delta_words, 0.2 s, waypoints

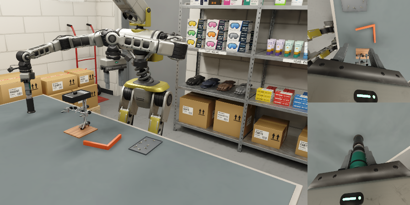R -733 467 1496, -1 100 0, -27 -1 96, 34. L -173 321 1160, 0 100 0, -72 0 -70, 62. Base. Camera 595, 1 33 94, 100 -2 0

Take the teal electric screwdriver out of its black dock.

R up 21 tipaway 0 close 34 L right 0 tipaway 0
